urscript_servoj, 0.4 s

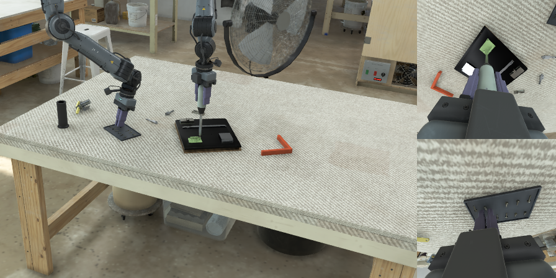R joints 18 5 -76 57 -42 -69 22, 232 -47 785, -1 -29 -96, 100 -3 0, 7. L joints 75 11 -125 57 -50 6 53, 540 145 956, 0 -1 -100, -100 0 0, 35. Torso joints 682. Base. Camera 1841 -1016 1663, -65 61 -45, 66 75 6
servoj([0.3098, 0.0791, -1.3335, 0.9932, -0.7296, -1.2011, 0.3871]) # right
rq_move(236) # right
servoj([1.3064, 0.1920, -2.1793, 0.9972, -0.8739, 0.1072, 0.9292]) # left
rq_move(160) # left
set_torso([0.682])
set_base([0.000, 0.000, 0.0000])

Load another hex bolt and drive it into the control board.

servoj([0.3137, 0.0725, -1.3470, 0.9712, -0.7123, -1.1840, 0.3790]) # right
rq_move(232) # right
servoj([1.3032, 0.1925, -2.1801, 0.9927, -0.8710, 0.1083, 0.9258]) # left
rq_move(254) # left
